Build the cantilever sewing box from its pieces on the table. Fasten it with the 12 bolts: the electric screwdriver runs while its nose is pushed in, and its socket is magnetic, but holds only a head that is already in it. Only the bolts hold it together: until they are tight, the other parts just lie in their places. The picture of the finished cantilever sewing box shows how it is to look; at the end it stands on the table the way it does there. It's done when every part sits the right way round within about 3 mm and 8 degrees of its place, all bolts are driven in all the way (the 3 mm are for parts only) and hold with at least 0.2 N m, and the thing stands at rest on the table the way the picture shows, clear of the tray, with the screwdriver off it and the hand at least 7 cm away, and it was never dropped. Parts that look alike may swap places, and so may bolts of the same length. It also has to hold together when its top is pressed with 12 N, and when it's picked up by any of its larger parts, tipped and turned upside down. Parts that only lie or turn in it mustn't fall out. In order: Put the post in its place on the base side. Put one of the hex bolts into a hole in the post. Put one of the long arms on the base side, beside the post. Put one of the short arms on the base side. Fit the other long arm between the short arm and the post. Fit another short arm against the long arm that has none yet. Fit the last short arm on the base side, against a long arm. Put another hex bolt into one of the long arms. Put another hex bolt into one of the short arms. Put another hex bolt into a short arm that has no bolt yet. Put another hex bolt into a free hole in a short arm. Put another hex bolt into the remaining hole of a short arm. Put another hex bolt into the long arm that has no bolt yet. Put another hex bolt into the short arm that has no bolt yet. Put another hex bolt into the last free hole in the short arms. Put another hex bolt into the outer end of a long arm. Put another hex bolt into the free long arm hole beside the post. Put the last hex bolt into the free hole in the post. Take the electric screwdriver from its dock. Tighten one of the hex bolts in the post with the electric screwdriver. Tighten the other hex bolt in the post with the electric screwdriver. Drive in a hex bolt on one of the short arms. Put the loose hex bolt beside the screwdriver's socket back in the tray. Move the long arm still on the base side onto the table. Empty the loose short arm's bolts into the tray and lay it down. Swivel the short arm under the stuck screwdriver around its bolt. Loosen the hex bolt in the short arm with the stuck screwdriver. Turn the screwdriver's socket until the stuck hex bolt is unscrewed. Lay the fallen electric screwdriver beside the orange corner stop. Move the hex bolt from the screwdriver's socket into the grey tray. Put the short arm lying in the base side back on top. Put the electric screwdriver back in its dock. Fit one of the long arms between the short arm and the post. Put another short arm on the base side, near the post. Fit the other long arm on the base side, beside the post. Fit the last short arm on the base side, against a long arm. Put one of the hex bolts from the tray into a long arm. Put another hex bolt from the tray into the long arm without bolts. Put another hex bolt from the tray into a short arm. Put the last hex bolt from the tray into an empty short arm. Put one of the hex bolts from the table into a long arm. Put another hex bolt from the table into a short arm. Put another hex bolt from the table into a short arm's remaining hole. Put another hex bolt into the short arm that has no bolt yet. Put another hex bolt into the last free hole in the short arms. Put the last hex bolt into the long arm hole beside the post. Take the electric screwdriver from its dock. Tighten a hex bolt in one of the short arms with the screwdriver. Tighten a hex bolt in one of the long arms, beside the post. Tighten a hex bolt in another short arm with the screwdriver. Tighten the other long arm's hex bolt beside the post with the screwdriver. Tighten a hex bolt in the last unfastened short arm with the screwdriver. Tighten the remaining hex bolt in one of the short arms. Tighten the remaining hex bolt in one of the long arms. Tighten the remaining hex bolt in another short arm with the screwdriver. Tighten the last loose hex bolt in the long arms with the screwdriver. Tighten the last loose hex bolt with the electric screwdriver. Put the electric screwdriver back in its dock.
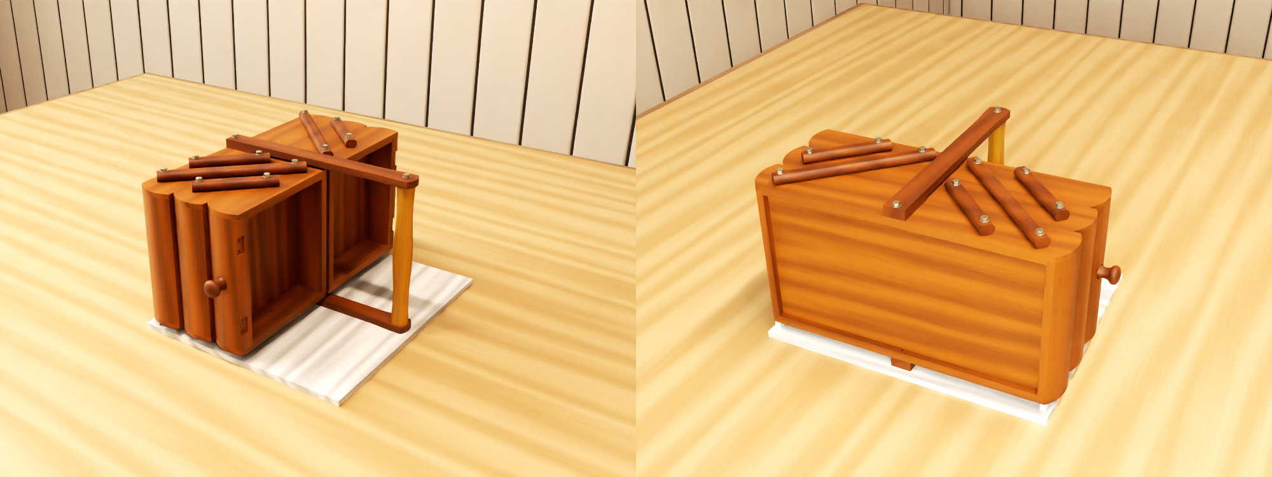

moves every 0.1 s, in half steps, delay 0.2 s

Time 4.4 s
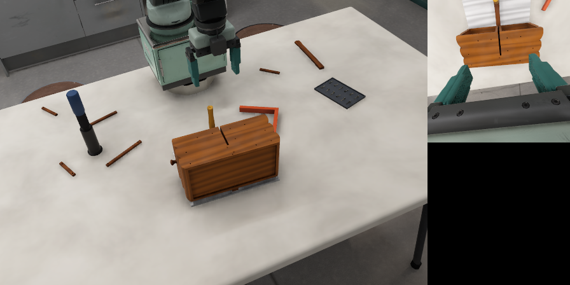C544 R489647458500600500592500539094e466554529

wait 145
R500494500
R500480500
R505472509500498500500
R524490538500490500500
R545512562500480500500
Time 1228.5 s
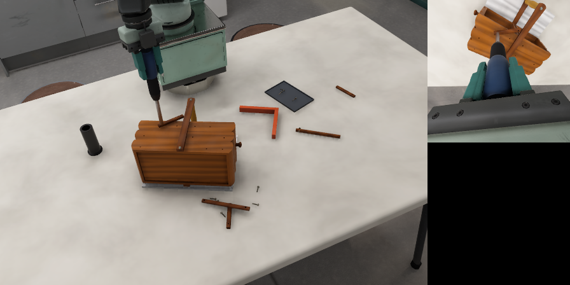C544 R449649468506599486584502553035e450547544

hold
hold
hold
hold
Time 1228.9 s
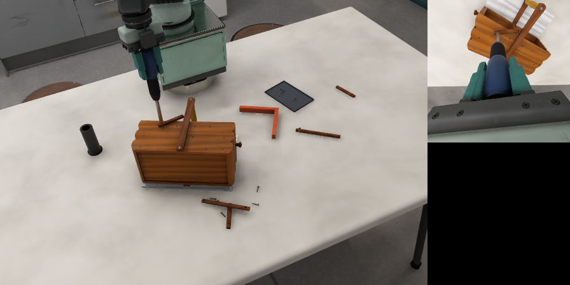C544 R449649468506599486584503554035e450547544

hold
hold
hold
hold
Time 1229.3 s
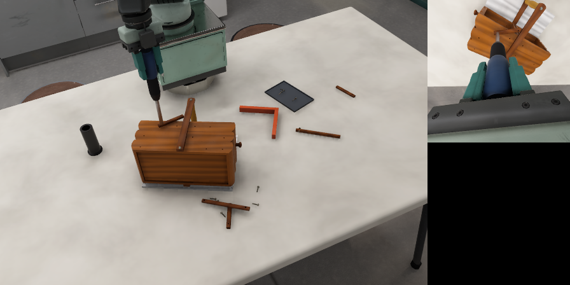C544 R449649468506599486584503554035e450547544

hold
hold
hold
hold
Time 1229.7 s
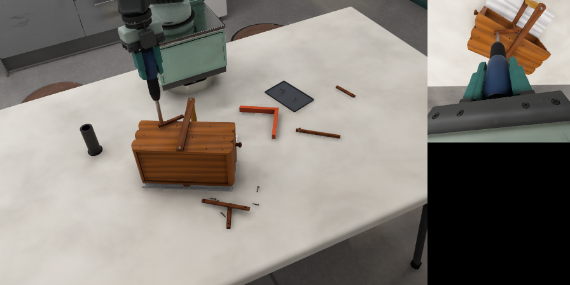C544 R449649468506599486584502554035e450547544

hold
hold
hold
hold
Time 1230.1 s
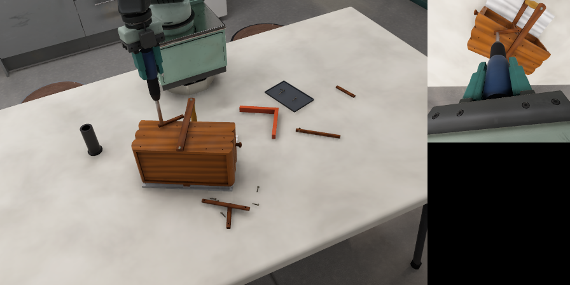C544 R449649468506599486584502554035e450547544

hold
hold
hold
hold
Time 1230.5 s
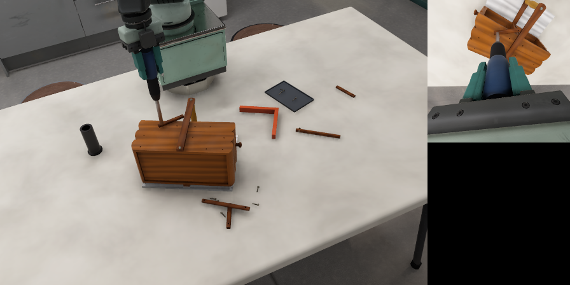C544 R449649468506599487584502554035e450547544

hold
hold
hold
hold
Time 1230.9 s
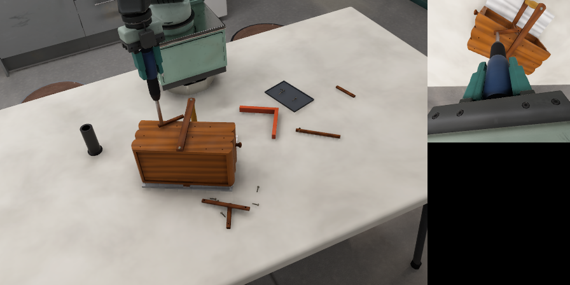C544 R449649468506599486584503554035e450547544

hold
hold
hold
R501500501
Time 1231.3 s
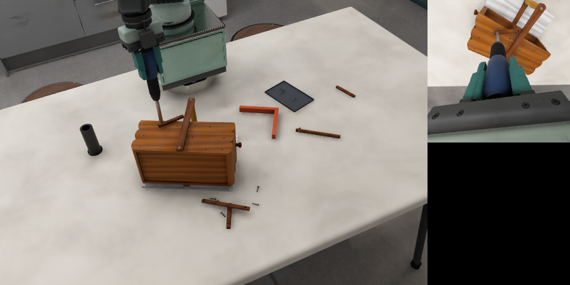C544 R449649468506599486584503553035e450547544

hold
hold
hold
hold
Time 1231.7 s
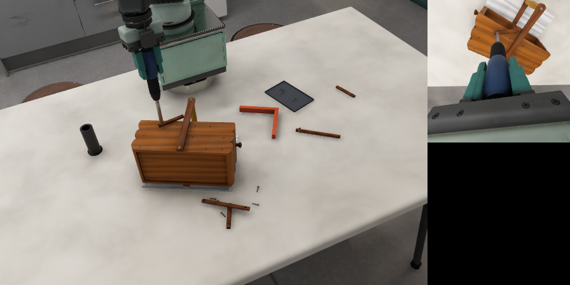C544 R449649468506599486584503553035e450547544

hold
hold
hold
hold
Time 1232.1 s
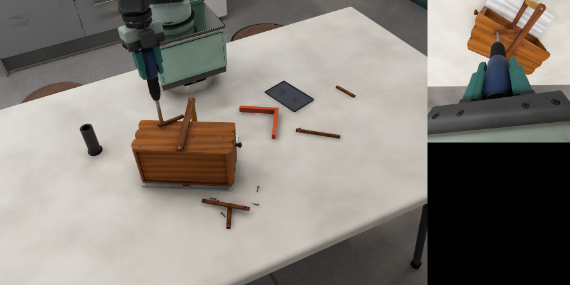C544 R449649468506599486584503553035e450547544

hold
R500500500
hold
hold
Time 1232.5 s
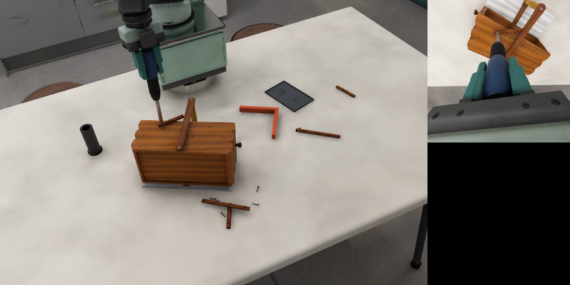C544 R449649468505599486584503553035e450547544

hold
hold
hold
hold
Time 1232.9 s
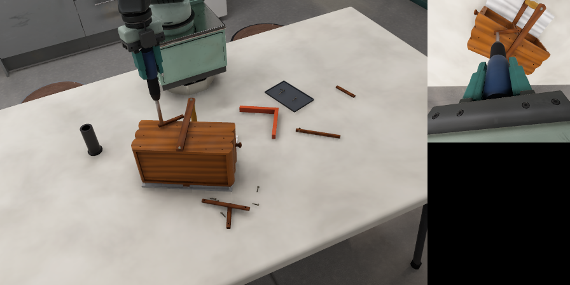C544 R449649468506599486584503554035e450547544

hold
hold
hold
hold
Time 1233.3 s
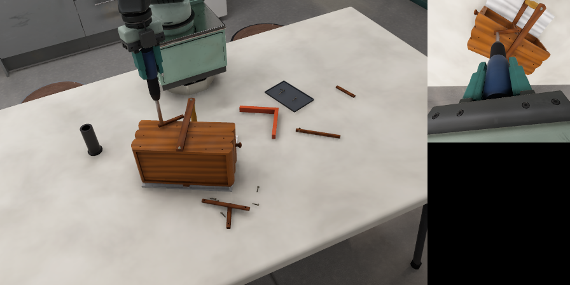C544 R449649468506599486584503554035e450547544

hold
hold
hold
hold
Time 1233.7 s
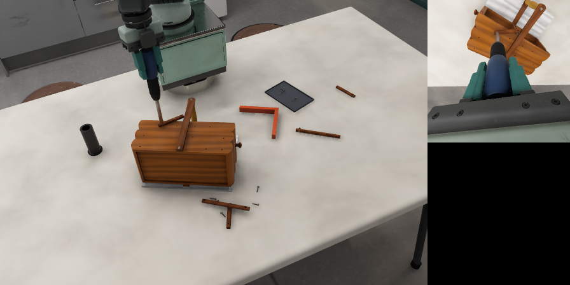C544 R449649468506599487584502554035e450547544

hold
hold
hold
hold
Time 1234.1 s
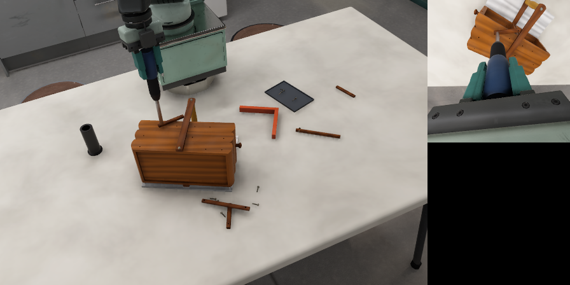C544 R449649468506599486584503553035e450547545

hold
hold
hold
hold
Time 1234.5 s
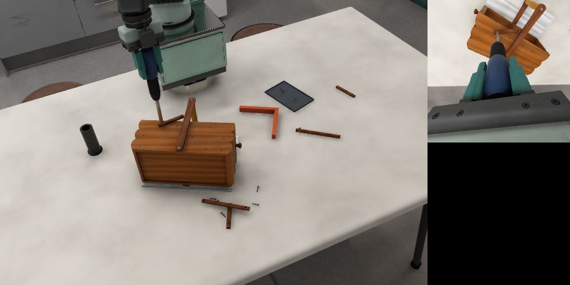C544 R449648468506599486584502553035e450547544

hold
hold
hold
hold
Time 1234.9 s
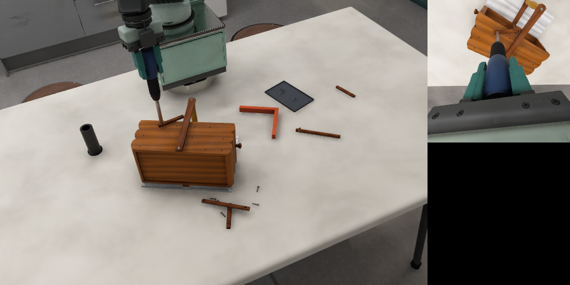C544 R449648468506599486584503553035e450547544

hold
hold
hold
hold
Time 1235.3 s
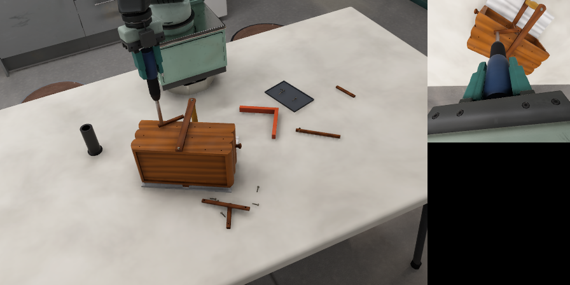C544 R449648468506599486584503553035e450547545

hold
hold
hold
hold
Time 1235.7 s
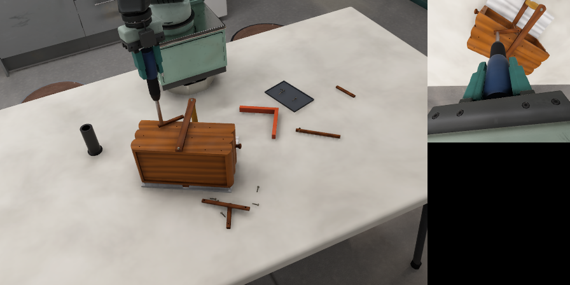C544 R449648468506599486584503553035e450547545

hold
hold
hold
hold
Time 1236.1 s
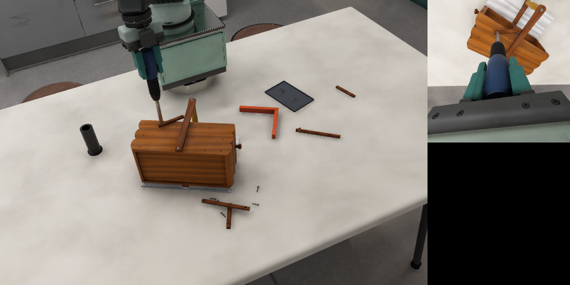C544 R449648468506599486584503553035e450547544

hold
hold
hold
hold
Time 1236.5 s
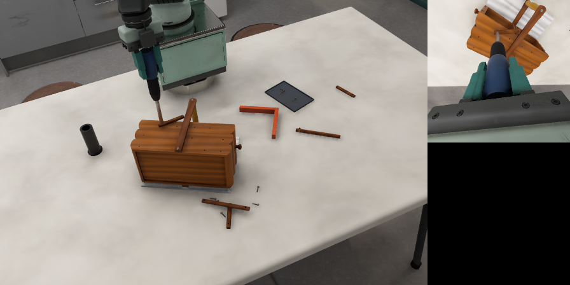C544 R449648468506599487584502553034e450547544

hold
hold
hold
hold
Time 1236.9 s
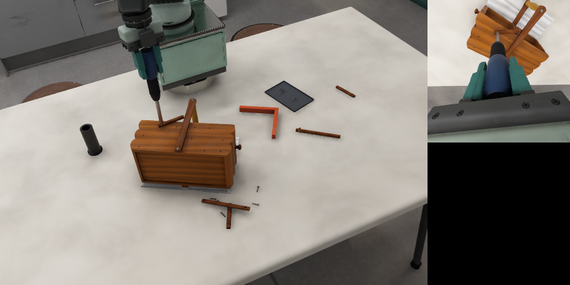C544 R449648468505599486584503553035e450547545

hold
hold
hold
hold
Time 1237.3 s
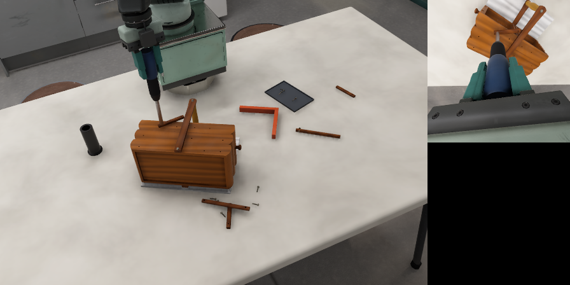C544 R449648468506599486584503553035e450547545

hold
hold
hold
hold
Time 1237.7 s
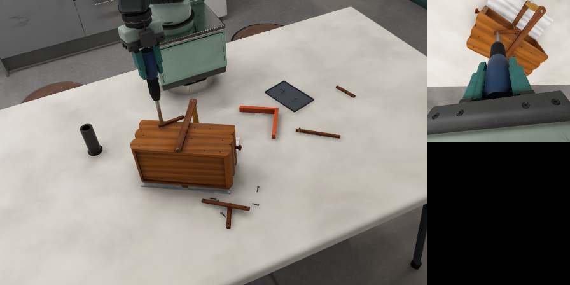C544 R449648468505599486584503554035e450547544

hold
hold
hold
hold
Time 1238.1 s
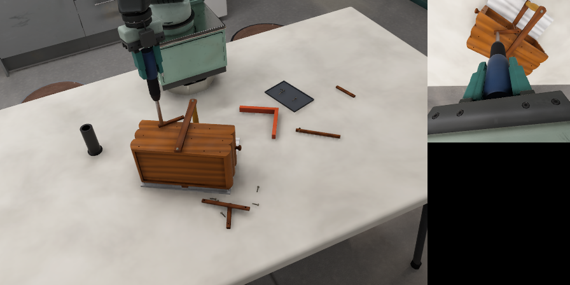C544 R449648468505599486584503554035e450547545

hold
hold
hold
hold
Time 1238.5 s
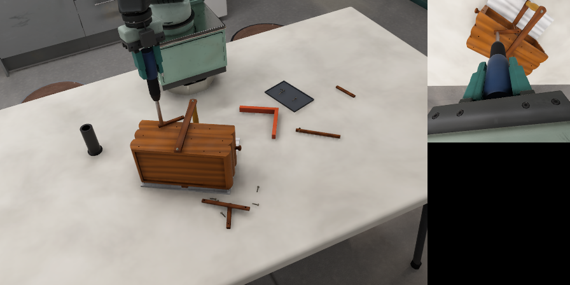C544 R449648468505599486584503553035e450547544

hold
hold
hold
hold
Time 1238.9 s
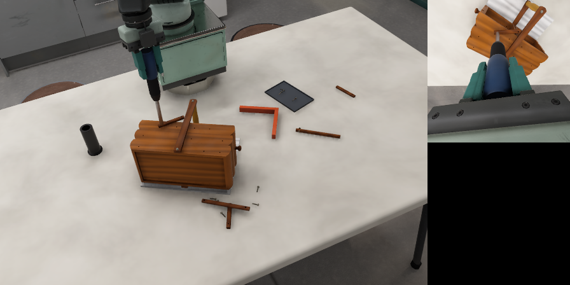C544 R449648468505599486584503554035e450547545

R500500500
hold
hold
hold
